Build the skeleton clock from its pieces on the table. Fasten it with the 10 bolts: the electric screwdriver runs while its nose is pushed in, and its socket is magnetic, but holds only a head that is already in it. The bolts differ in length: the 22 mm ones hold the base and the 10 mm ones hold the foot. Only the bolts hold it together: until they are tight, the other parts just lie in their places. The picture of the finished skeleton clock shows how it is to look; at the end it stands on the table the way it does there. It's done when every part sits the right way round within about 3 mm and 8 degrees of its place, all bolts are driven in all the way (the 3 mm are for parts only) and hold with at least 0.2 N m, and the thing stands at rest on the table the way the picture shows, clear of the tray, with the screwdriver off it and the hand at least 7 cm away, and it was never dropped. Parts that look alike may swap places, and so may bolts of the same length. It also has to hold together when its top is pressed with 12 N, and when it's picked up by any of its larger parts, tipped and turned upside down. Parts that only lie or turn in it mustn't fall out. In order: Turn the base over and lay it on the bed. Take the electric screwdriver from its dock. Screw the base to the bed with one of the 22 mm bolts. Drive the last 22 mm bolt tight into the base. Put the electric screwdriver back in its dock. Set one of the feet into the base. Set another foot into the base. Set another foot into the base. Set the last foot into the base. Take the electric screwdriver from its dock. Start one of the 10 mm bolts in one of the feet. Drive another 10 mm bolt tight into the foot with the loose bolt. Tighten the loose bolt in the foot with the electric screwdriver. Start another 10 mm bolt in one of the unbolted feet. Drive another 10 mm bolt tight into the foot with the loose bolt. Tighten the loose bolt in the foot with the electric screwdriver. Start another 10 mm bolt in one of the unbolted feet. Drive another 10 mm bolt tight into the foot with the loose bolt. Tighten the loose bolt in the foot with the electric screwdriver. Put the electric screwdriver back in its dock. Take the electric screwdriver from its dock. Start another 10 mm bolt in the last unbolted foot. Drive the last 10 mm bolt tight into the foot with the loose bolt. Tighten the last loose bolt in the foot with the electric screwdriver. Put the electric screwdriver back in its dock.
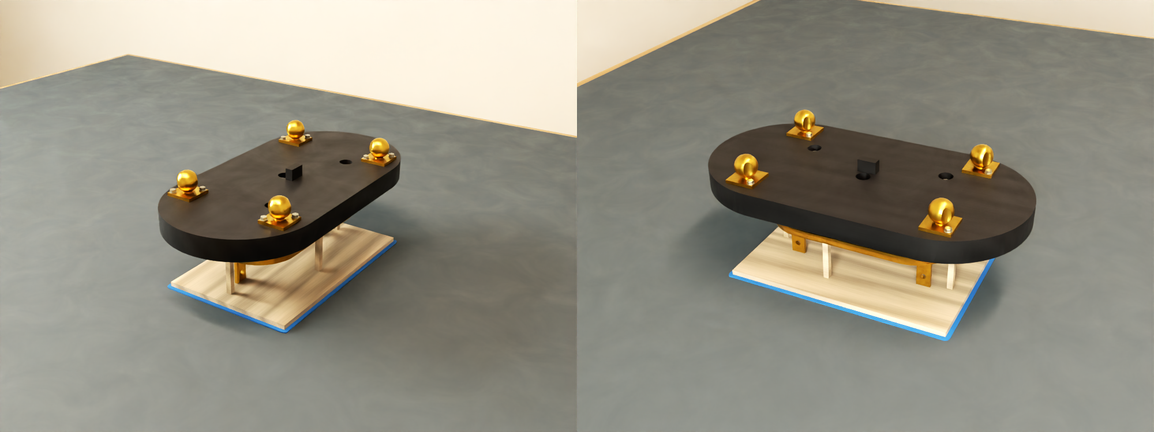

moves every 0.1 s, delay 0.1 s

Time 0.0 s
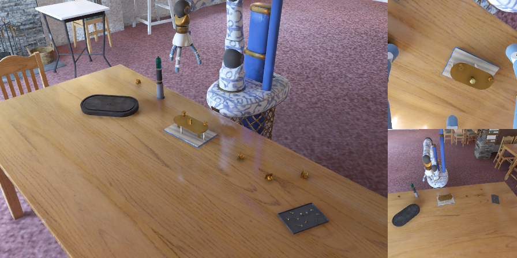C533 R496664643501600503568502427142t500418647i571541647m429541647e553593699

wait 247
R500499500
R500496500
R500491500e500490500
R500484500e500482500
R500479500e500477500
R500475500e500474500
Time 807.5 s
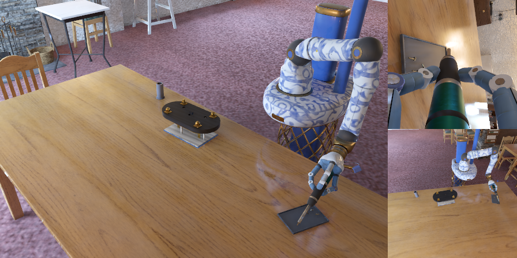C533 R609708484444537426425440526022t500474645i515507645m488506645e649606537

R489482501485519464500t498533482
R488482501485521463500t498533482
R488483500486523464500t498533482
R489483500487524465500t498533482e461473512
R490484501487526466500t498533482
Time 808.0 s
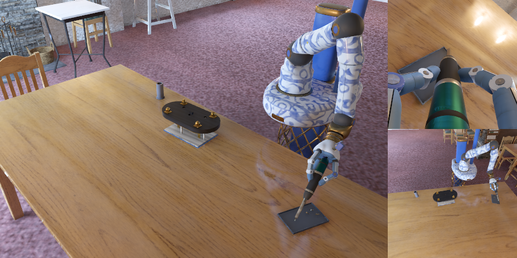C533 R603703487449554433424507565022t500474645i515507645m488506645e629588541

R489484500488528467500t498532482
R489485499489528468500t498532482
R489485498489530469500t498532482
R488485499491531470500t498533481
R488486501492532470500t498533481
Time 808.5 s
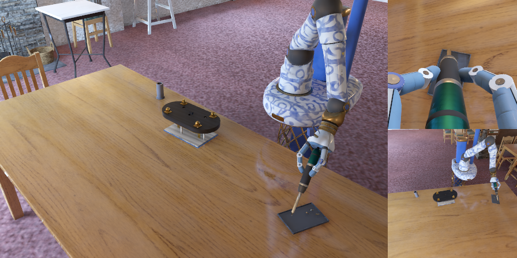C533 R600698489455570445488556582022t500474645i515507645m488506645e613576550

R488486503492533472500t498533481
R486486504493535473500t498533482
R485486505495536474500t498533482
R482487507496536475500t498532482
R479487509497537477500t498532482
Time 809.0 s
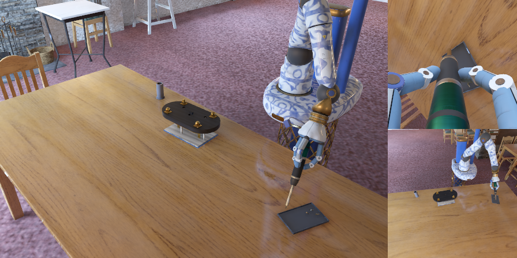C533 R598691490466585460566552554022t500474645i515507645m488506645e603569560

R477486511498538478500t498533481
R477487512499539479500t498533481i474479477
R476488512500540481500t498532482
R474489511502540482500t498532482
R473489510503540483500t498533482
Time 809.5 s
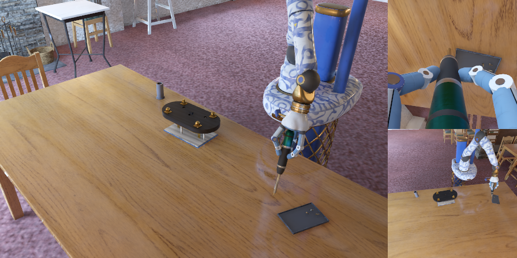C533 R588683493480595476598517486022t500474645i515507645m488506645e593566569

R473490510504541484500t498533481
R473490510505542485500t498533481
R473492510506541487500t498533481
R471493511507540489500t498533481
R470494514507535492500t498533481
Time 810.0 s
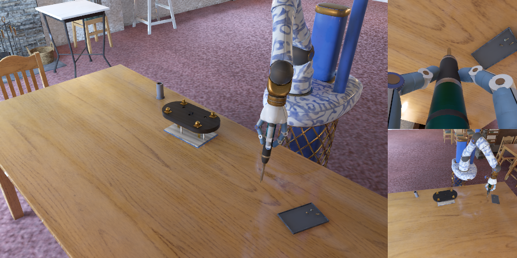C533 R572676495498600492559495419022t500474645i515507645m488506645e584568572

R470494519507529494500t498533481
R469495526505521496500t498533481
R468496531503514497500t498533481
R467495535502509498500t498533481
R468494536502506499500t498533481
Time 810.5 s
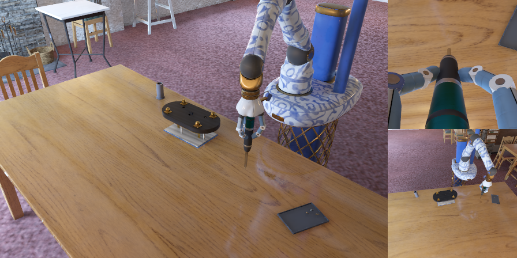C533 R553674506508600501512500401022t500474645i515507645m488506645e579569575

R469495538502504500500t498533481
R469495539t498533481
R470495539501501500500t498533481e492497521
R470495539t498533481
R470495540t498533481
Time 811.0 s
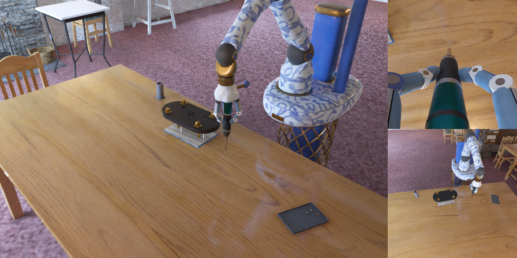C533 R535672527509600502505502400022t500474645i515507645m488506645e575567586

R471496540t498533481
R470496540t498533481
R469495539t498533481
R469494539t498533481
R469494539t498533481
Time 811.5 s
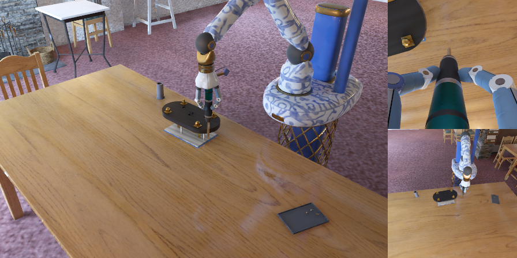C533 R518670549509600503505502400022t500474645i515507645m488506645e571567596

R470495539t498533481
R471496539t498533481
R471496538t498533481
R471495538t498533481
R471495538t498533481
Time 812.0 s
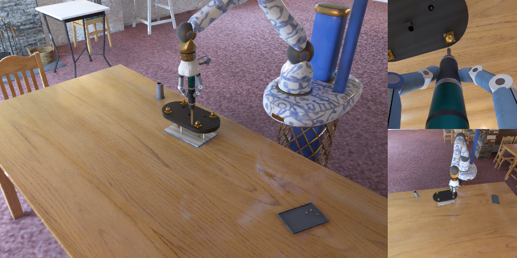C533 R502668571509600503505502400022t500474645i515507645m488506645e565570604

R471495539t498533481
R471495539t498533481
R471495539t498533481
R472497537t498533481
R473500534t498533481
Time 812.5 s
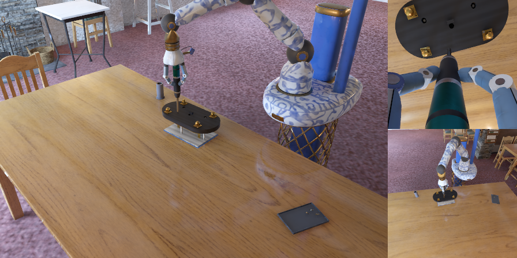C533 R486665593509600503505502400022t500474645i515507645m488506645e557577612

R479503527t498533481
R486506519t498533481
R493506510t498533481
R497505504t498533481
Rt498533481
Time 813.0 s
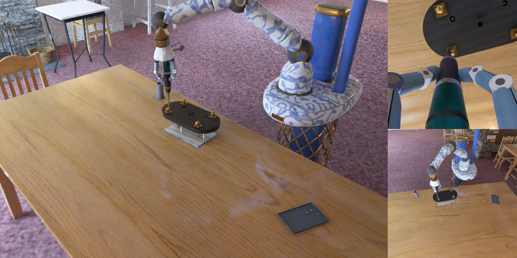C533 R476668606509600503505502400022t500474645i515507645m488506645e550585616

Rt498533481
Rt498533481
Rt498533481m526476475
Rt498533481
Rt498533481
Rt498533481
Rt498533481
Rt498533481
Rt498533481
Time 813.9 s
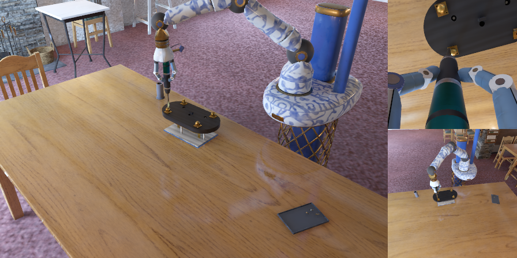C533 R475668607509600503505502400022t500474645i515507645m488506645e550586616

Rt498533481
Rt498533481
Rt498533481
Rt498533481
Rt498533481
Rt498533481
Rt498533481i474478477
Rt498533481
Rt498533481
Rt498533481
Rt498533481
Rt498533481
Rt498533481
Rt498533481
Rt498533481
Rt498533481
Rt498533481
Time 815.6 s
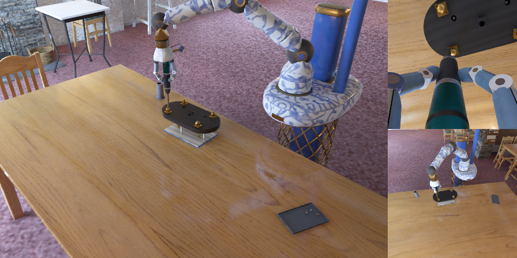C533 R475668607509600503505502400022t500474645i515507645m488506645e550586616

Rt498533481
Rt498533481
Rt498533481
R500500500t498533481
Rt498533481
R499502500t498533481
R499503500t498533481
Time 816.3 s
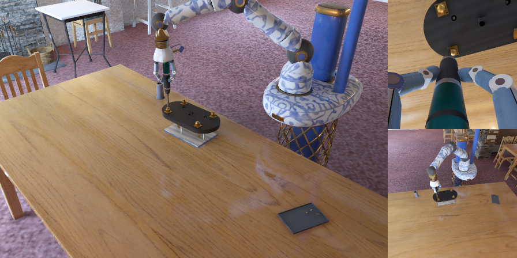C533 R475669607509600503505502400022t500474645i515507645m488506645e549586616

R500503500t498533481
R500502500t498533481
R500501500t498533481
R500501500t498533481
R501501500t498533481
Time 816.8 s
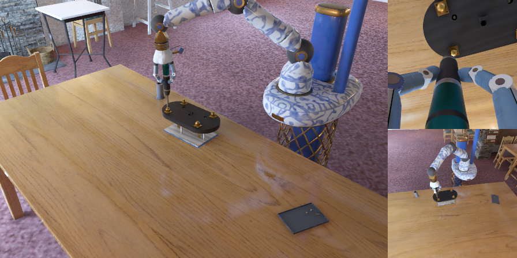C533 R475671607509600503505502400022t500474645i515507645m488506645e549587617

Rt498533481
Rt498533481
Rt498533481
Rt498533481
Rt498533481
Rt498533481
Rt498533481
Rt498533481
Rt498533481m526477476
Rt498533481
Rt498533481
Rt498533481
Rt498533481
Rt498533481
Rt498533481
Rt498533481
Rt498533481
Rt498533481
Rt498533481
Rt498533481
Rt498533481
Rt498533481
Rt498533481
Rt498533481
Rt498533481
Rt498533481
Rt498533481
Rt498533481
Rt498533481
Rt498533481
Rt498533481
Rt498533481
R500499499t498533481
Rt498533481
R500500500t498533481
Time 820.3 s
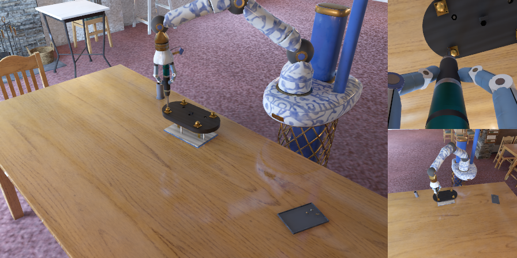C533 R475671606509600503505502400022t500474645i515507645m488506645e549587616

R500501500t498533481
R500502500t498533481
R500502500t498533481
R500503500t498533481
R500504500t498533481
R500505500t498533481
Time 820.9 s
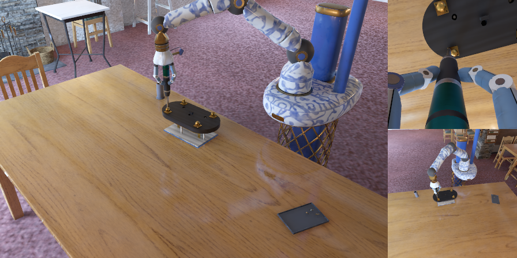C533 R475672606509600503505503400022t500474645i515507645m488506645e548587616

Rt498533481
Rt498533481
R500503499t498533481
Rt498533481
R501504500t498533481
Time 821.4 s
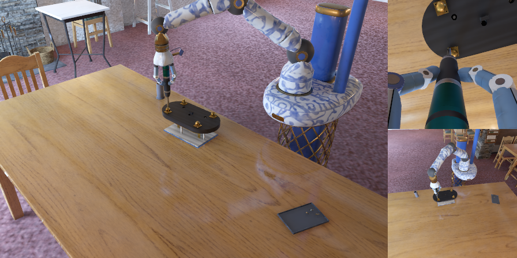C533 R475673606509600503505503400022t500474645i515507645m488506645e548587616

Rt498533481
R501503501t498533481
R500503502t498533481
R499503502t498533481
R498503501t498533481
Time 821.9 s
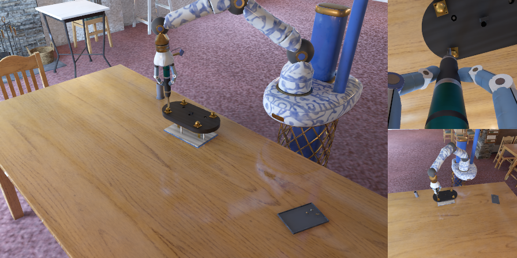C533 R475673607509600503505503400022t500474645i516507645m488506645e548587616

R498503499t498533481
Rt498533481
Rt498533481
Rt498533481
Rt498533481
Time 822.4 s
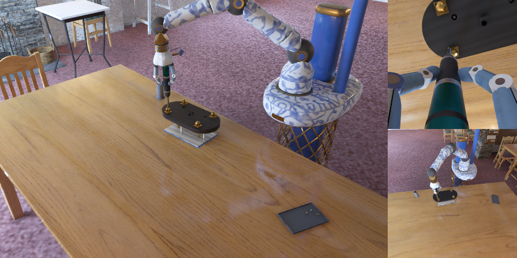C533 R475673607509600503505503400022t500474645i516507645m488506645e548588616

Rt498533481
Rt498533481
Rt498533481
Rt498533481
Rt498533481
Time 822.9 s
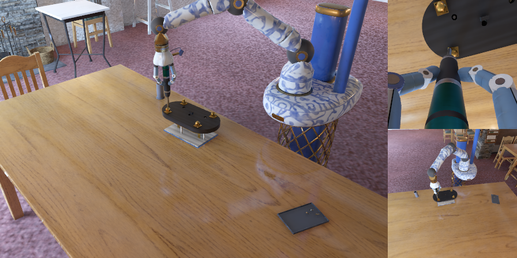C533 R475673606509600503505503400022t500474645i516507645m488506645e548588616

R500502500t498533481
R500501500t498533481
R500498500t498533481i473479477
R500494500t498533481
R499491501t498533481m526476476
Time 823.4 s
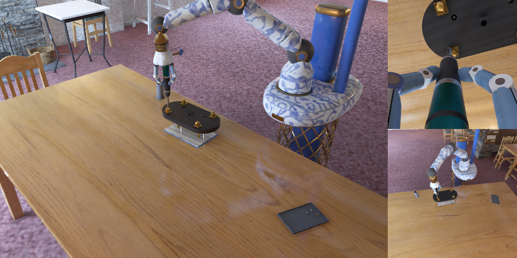C533 R475672606509600503505503400022t500474645i516507645m488506645e548587616

R497488504t498533481
R497487505t498533481
R497489505t498533481
R498492504t498533481
R499496502t498533481
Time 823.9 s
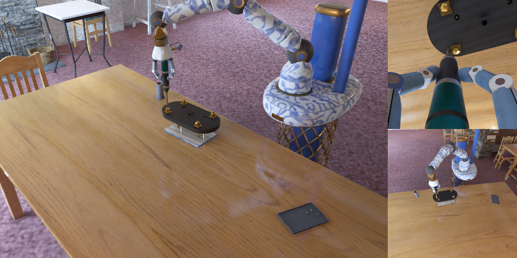C533 R474667608509600503505502400022t500474645i515507645m488506645e549587617

Rt498533481
Rt498533481
R501499500t498533481
Rt498533481
Rt498533481
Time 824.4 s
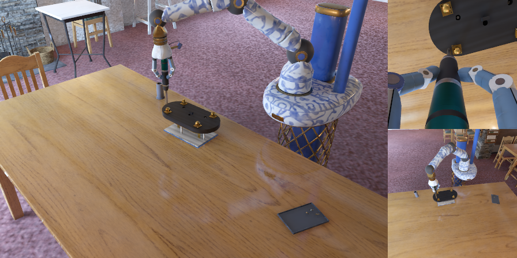C533 R473666609509600503505502400022t500474645i515507645m488506645e548587617

Rt498533481
Rt498533481
Rt498533481
Rt498533481
Rt498533481
Rt498533481
Rt498533481
Rt498533481
Rt498533481
Rt498533481
Rt498533481
Rt498533481
Rt498533481
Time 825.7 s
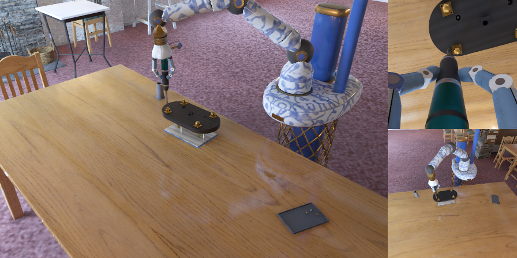C533 R473666609509600503505502400022t500474645i515507645m488506645e549587617

Rt498533481
Rt498533481
Rt498533481
Rt498533481
Rt498533481
Rt498533481
Rt498533481
Rt498533481
Rt498533481
Rt498533481
Rt498533481
Rt498533481
Rt498533481
Rt498533481
Rt498533481
Rt498533481
Rt498533481
Rt498533481
Rt498533481
Rt498533481
Rt498533481
Rt498533481
Rt498533481
Rt498533481
Rt498533481
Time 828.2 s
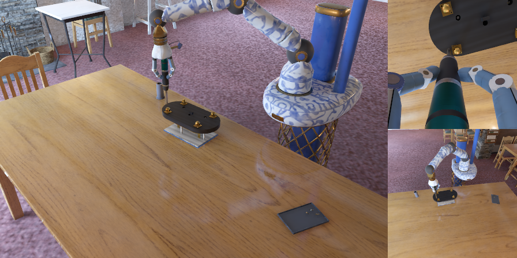C533 R473666609509600503505502400022t500474645i515507645m488506645e549587617

Rt498533481
Rt498533481
Rt498533481
Rt498533481
Rt498533481
Rt498533481
Rt498533481
Rt498533481
Rt498533481
Rt499533481
Rt499533481
Rt499533481
Rt499533480
Rt499533480
Rt499533481
Rt499533481
R500498500t499533480
R500496499t499533480
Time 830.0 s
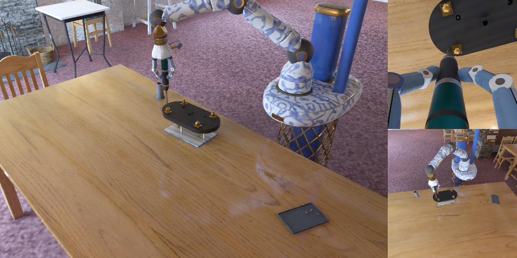C533 R473666609509600503505502400022t500474645i515507645m488506645e549587617

R501495498t499533480
R502494498t499533480
R503496497t499533480
R503500496500499500500t499533480
R503504496t499533480
